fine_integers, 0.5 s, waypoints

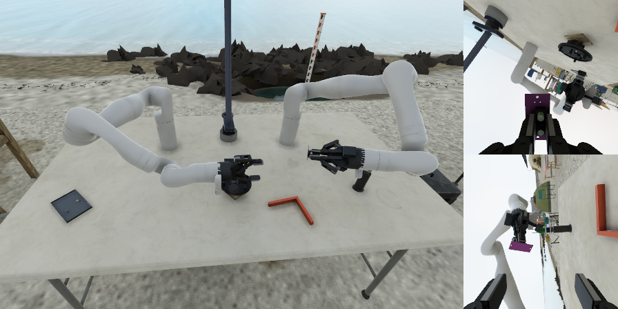R 483 65 179, -3 100 -2, -6 -3 -100, 76. L 474 280 234, -40 -90 -15, 84 -30 -44, 12. Camera 1085 -98 741, -78 9 -62, 9 100 2
48255,6483,17933,-15953,300,709,7602,47425,28037,23449,14476,15149,-17033,1150

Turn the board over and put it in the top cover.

48724,12359,18009,-15672,1390,1411,7602,48374,20812,18440,14134,11013,-16851,17
